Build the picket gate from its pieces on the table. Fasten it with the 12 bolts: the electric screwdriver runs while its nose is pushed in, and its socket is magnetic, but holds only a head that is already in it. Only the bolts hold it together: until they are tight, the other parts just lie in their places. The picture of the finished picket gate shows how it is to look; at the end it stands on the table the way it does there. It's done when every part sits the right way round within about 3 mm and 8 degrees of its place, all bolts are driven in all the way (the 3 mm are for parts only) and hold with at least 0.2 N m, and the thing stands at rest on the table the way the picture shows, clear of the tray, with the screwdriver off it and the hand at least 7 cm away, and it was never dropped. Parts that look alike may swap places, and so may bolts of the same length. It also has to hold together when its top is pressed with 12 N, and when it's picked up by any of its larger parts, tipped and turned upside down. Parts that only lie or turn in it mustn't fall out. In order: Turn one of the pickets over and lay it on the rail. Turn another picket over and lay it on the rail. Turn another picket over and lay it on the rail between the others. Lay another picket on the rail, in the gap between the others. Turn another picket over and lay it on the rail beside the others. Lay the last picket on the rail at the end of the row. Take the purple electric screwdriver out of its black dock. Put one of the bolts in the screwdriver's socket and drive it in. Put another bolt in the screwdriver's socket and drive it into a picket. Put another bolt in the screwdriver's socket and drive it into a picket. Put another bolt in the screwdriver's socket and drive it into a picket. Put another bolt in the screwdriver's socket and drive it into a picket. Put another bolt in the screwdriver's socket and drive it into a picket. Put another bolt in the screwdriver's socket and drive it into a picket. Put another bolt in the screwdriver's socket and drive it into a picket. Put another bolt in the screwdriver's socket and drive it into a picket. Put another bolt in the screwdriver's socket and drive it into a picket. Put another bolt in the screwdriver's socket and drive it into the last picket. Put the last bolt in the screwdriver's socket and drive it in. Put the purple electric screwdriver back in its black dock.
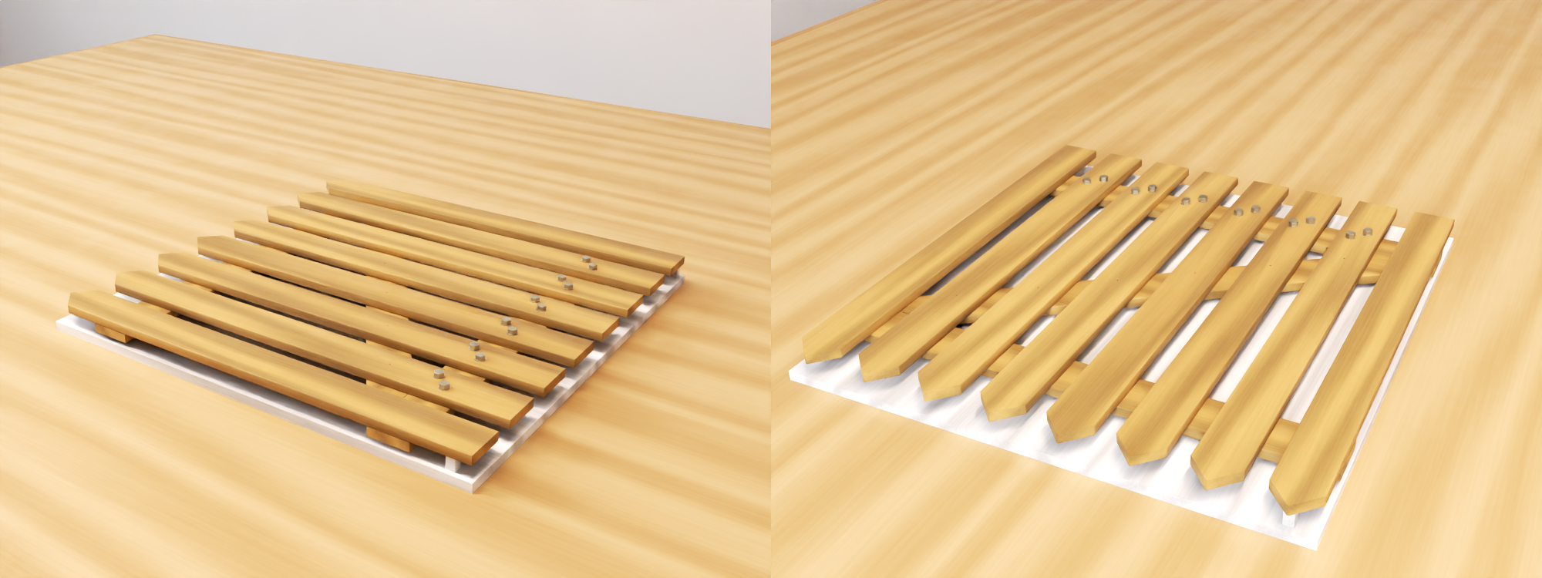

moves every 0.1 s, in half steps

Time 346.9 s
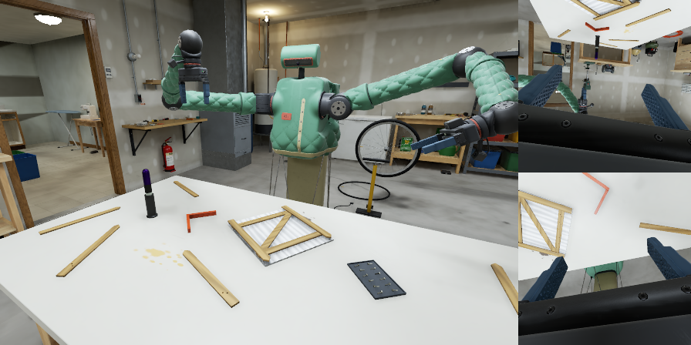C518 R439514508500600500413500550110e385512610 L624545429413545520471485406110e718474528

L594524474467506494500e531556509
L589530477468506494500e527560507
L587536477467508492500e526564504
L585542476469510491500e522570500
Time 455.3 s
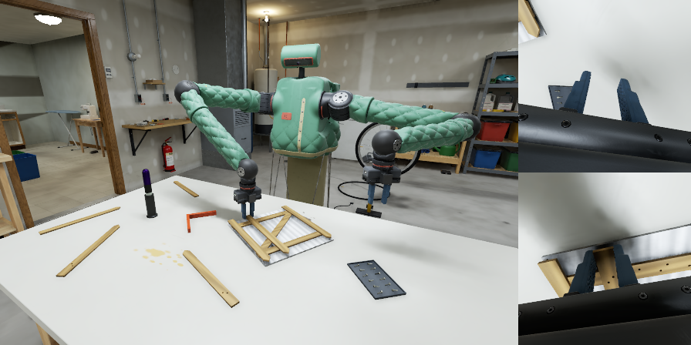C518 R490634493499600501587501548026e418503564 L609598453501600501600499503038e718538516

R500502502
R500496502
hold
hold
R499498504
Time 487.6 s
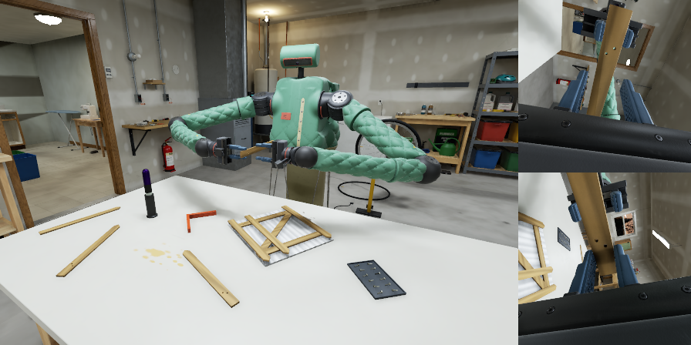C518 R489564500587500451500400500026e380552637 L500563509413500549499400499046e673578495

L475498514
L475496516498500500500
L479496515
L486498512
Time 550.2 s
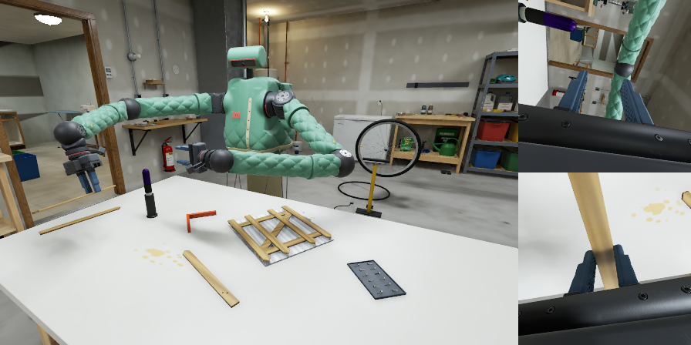C518 R355586455531594483593467487026e331522592 L422562491413500549500400499046e590574504

R518404515489508472500
R531424534489508472500
R542444552489508472500
R553468570489506472500 L497496506
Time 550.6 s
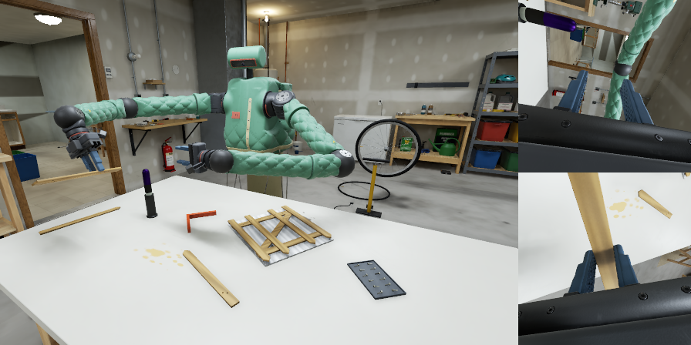C518 R361570461548584473584448485026e323522604 L422562491413500549500400499046e589574504

R561482582489506470500 L493498507
R568492589491506470500e460546576 L486498510
R569492591491506470500 L481498513e475506492
R568492589491504470500 L479496515
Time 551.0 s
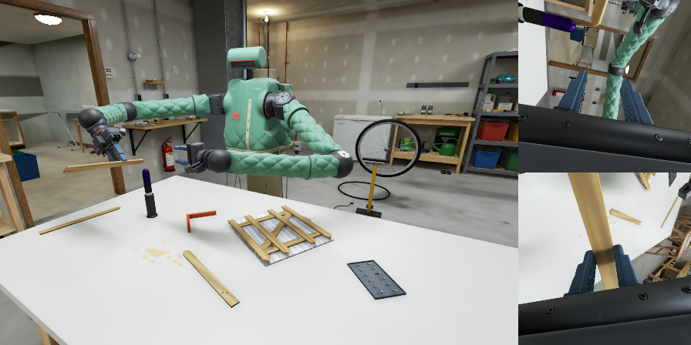C518 R375568479562570465570430485026e312529623 L419562493413500549499400499046e588574503

R568492589491504470500 L475494516
R569496593491504468500 L475498516
R567494593491504468500 L479498515
R567494591493504470500 L486498510
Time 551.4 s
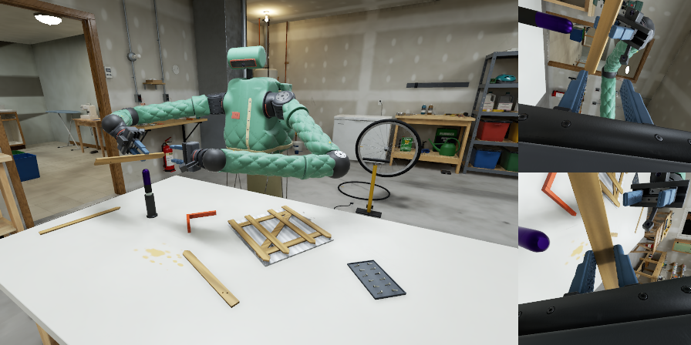C518 R389566498574552458553416488026e307539641 L414562496413500549499400499046e584574502

R567494591493502470500 L491498507
R571494594493502470500
R569496593493502468500e499554567
R569494593491502468500 L502496502
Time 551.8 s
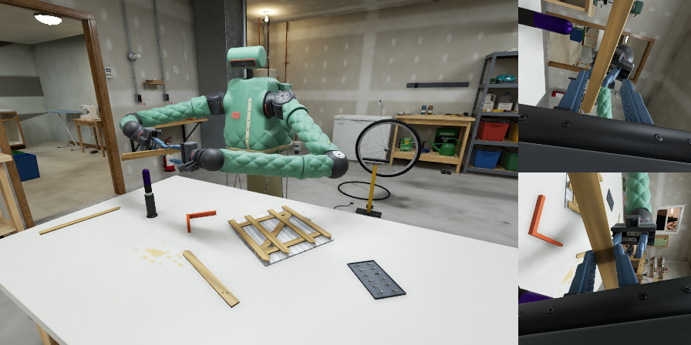C518 R403565517582533454533406491026e305548657 L413562496413500549499400499046e583574501

R565492593491502470500
R567494593493500470500
R566494587493500470500
R566494576493500472500
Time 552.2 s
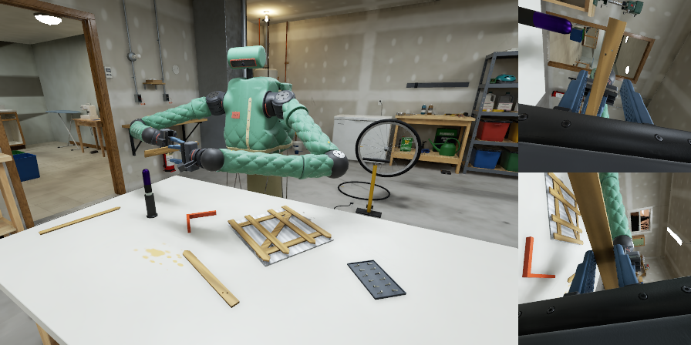C518 R417564536587512452512401496026e306560672 L413562496413500549499400499046e582574501

R559494559494500479500
R553496536496500485500
R542496515497500491500
R530496501499498496500
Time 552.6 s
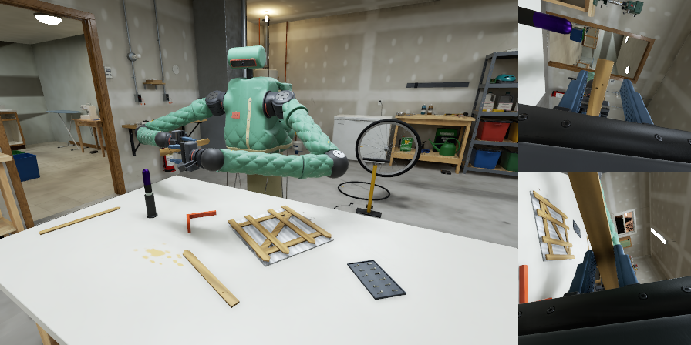C518 R427563544587501451501400499026e309569676 L413562496413500549499400499046e582574501

R517496495
R509496497
hold
hold
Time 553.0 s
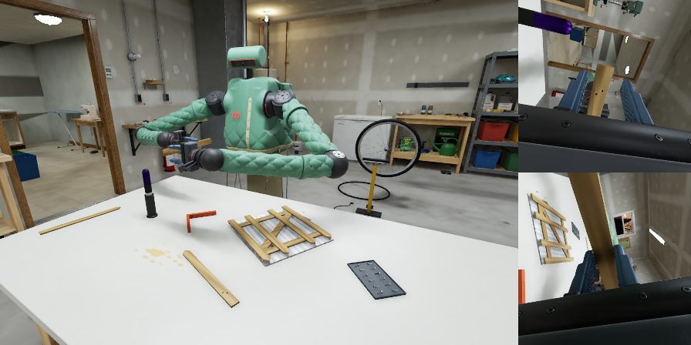C518 R430563544588500452499400499026e310570674 L413562496413500549499400499046e582574501

hold
hold
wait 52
L500498502
L495498505
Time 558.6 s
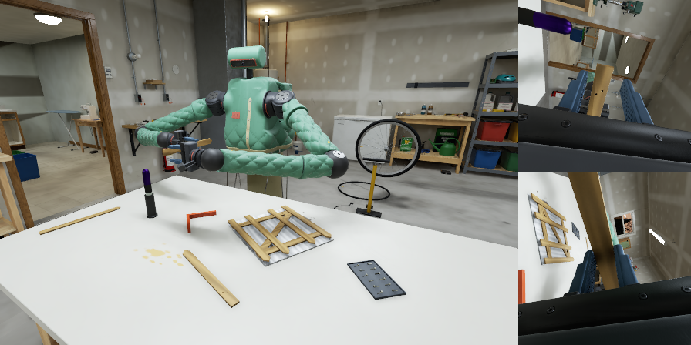C518 R430563544588500452499400499026e310569673 L412562496413500549499400499046e582574501

L488498508
L483498513500502500500
L479498515
L475498516500502498500
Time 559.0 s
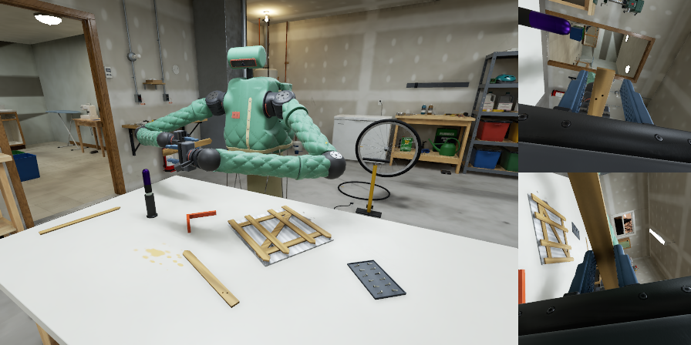C518 R430563544588500452499400499026e310569673 L409562498413500550499400499046e579575501

L477498516498502498500
L481498515
L488496508
L495496505
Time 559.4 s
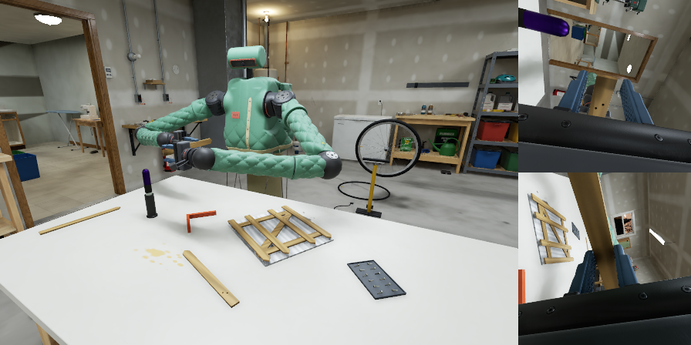C518 R430563544588500452499400499026e310569673 L405562501414501551498400500046e575575499

hold
hold
L502498502500500500460
L502498502500500500460
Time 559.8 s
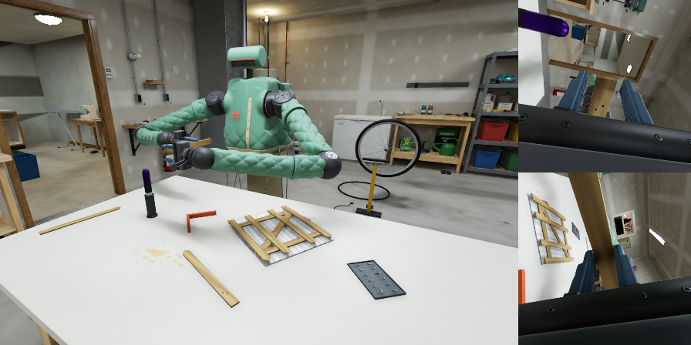C518 R430563544588500452499400499026e310569673 L404562501414501551498400500044e575575499

L502496502500500500460
L502496500500500500467
hold
hold
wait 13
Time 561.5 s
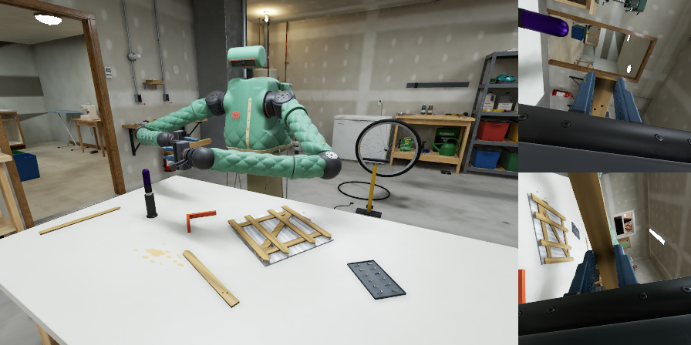C518 R430563544587500452499400499026e310569673 L404562501414501551498400499026e575575499

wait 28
R502498502500500500515
R502498502500500500512
hold
hold
hold
hold
